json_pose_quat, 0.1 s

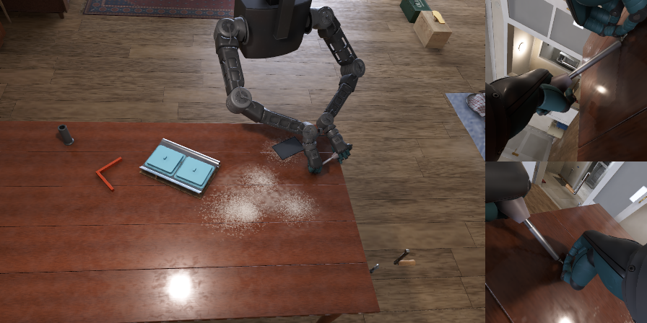R 598 30 -5, 0 0 -100, 100 7 0, 0, tips 17 41 106, 20 51 107, 6 45 64, -10 43 57. L 614 200 23, 53 40 -75, -85 24 -48, 0, tips 36 -63 103, 20 -35 71, 5 -34 70, -9 -30 65. Base. Camera 1389 -764 1419, -53 27 -80, 35 93 8
{"right": {"position": [0.598, 0.030, -0.005], "rotation": [0.001, -0.682, -0.732, 0.000], "gripper": 0.000, "thumb": [0.017, 0.041, 0.106], "index": [0.020, 0.051, 0.107], "middle": [0.006, 0.045, 0.064], "ring": [-0.010, 0.043, 0.057]}, "left": {"position": [0.614, 0.200, 0.023], "rotation": [0.355, -0.616, 0.702, -0.027], "gripper": 0.000, "thumb": [0.036, -0.063, 0.103], "index": [0.020, -0.035, 0.071], "middle": [0.005, -0.034, 0.070], "ring": [-0.009, -0.030, 0.065]}, "base": [0.000, 0.000, 0.000]}

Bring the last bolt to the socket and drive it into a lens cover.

{"right": {"position": [0.599, 0.031, -0.007], "thumb": [0.020, 0.061, 0.091], "index": [0.023, 0.033, 0.093], "ring": [-0.010, 0.043, 0.056]}, "left": {"position": [0.614, 0.199, 0.023], "rotation": [0.358, -0.615, 0.703, -0.024], "thumb": [0.034, -0.065, 0.102], "index": [0.021, -0.044, 0.057], "middle": [0.005, -0.045, 0.060], "ring": [-0.010, -0.040, 0.053]}}
